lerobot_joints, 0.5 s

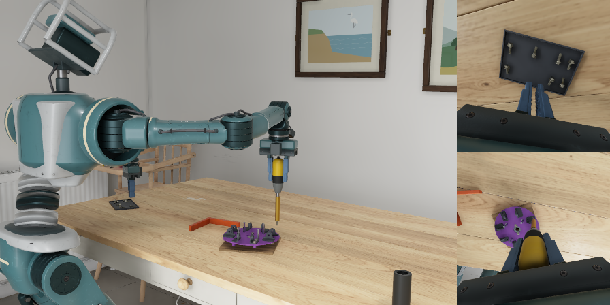R joints 90 49 -83 69 -92 97 -5, 556 -367 217, 0 0 -100, 41 -91 0, 36. L joints 61 41 -56 50 70 -89 -20, 557 401 42, -5 -9 -99, 39 91 -10, 9. Torso joints 374. Base. Camera -783 -1405 543, 72 68 -14, 68 -73 0
{"right_j1.pos": 89.9, "right_j2.pos": 49.0, "right_j3.pos": -82.6, "right_j4.pos": 69.2, "right_j5.pos": -92.5, "right_j6.pos": 96.7, "right_j7.pos": -4.5, "right_grip.pos": 33, "left_j1.pos": 60.5, "left_j2.pos": 41.1, "left_j3.pos": -56.1, "left_j4.pos": 50.3, "left_j5.pos": 70.2, "left_j6.pos": -88.5, "left_j7.pos": -20.1, "left_grip.pos": 8, "t1.pos": 373.7, "forward.pos": 0.0, "left.pos": 0.0, "turn_left.pos": 0.0}

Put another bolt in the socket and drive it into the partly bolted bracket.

{"right_j1.pos": 87.4, "right_j2.pos": 49.7, "right_j3.pos": -83.1, "right_j4.pos": 70.5, "right_j5.pos": -93.2, "right_j6.pos": 94.0, "right_j7.pos": -4.0, "right_grip.pos": 0, "left_j1.pos": 60.7, "left_j2.pos": 42.2, "left_j3.pos": -57.7, "left_j4.pos": 50.2, "left_j5.pos": 66.4, "left_j6.pos": -85.1, "left_j7.pos": -27.4, "left_grip.pos": 9, "t1.pos": 374.1, "forward.pos": 0.0, "left.pos": -0.1, "turn_left.pos": 0.0}
